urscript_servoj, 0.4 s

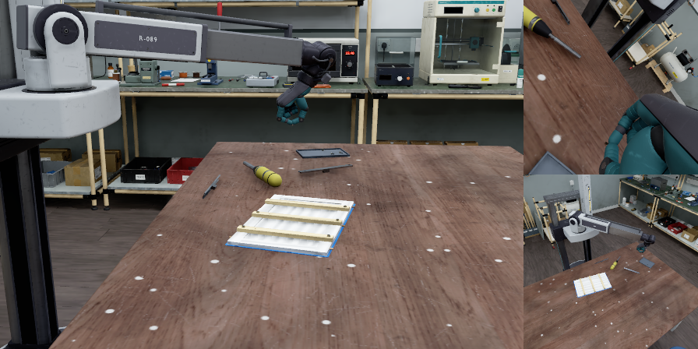R joints -39 84 292 17 -109 -157, 565 464 851, 9 13 -99, -96 -26 -12, 0, tips 18 43 102, 20 54 102, 7 32 72, -8 29 65, -17 31 58. Torso joints 645. Base. Camera 617 -1271 1165, -8 96 -26, 100 8 0
servoj([-0.6721, 1.4668, 0.292, 0.2984, -1.9103, -2.7346])
rq_move(255)
set_thumb([0.018, 0.043, 0.102])
set_index([0.020, 0.054, 0.102])
set_middle([0.007, 0.032, 0.072])
set_ring([-0.008, 0.029, 0.065])
set_little([-0.017, 0.031, 0.058])
set_torso([0.645])
set_base([0.000, 0.000, 0.0000])

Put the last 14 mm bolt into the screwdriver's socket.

servoj([-0.6733, 1.4676, 0.291, 0.2989, -1.9109, -2.7330])
set_thumb([0.018, 0.046, 0.101])
set_index([0.020, 0.052, 0.101])
set_ring([-0.008, 0.029, 0.063])
set_little([-0.016, 0.031, 0.059])
set_base([-0.067, 0.001, 0.0001])
